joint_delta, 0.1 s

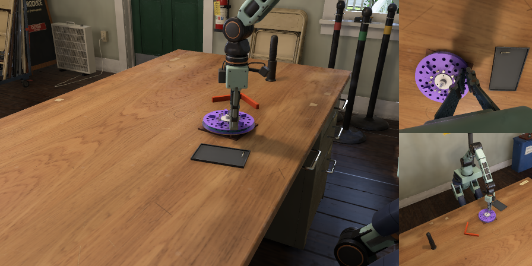R joints 5 41 0 98 1 41 -32, 546 -47 48, 0 0 -100, -44 90 0, 6. Torso joints 306. Base. Camera 156 946 509, 41 -81 -42, -89 -46 1

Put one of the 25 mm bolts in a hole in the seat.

R501489500501500510500494 B500500500
